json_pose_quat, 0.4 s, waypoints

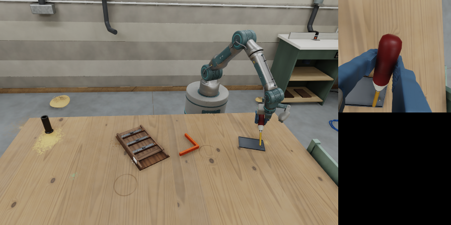R 509 213 853, -31 20 -93, 39 92 7, 32. Base. Camera 1516 -536 1654, -82 13 -56, 13 99 3
{"arm": {"position": [0.509, 0.213, 0.853], "rotation": [0.173, -0.189, -0.964, -0.070], "gripper": 0.032}, "base": [0.000, 0.000, 0.000]}

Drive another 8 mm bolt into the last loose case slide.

{"arm": {"position": [0.508, 0.213, 0.856], "rotation": [0.172, -0.189, -0.964, -0.069], "gripper": 0.023}}
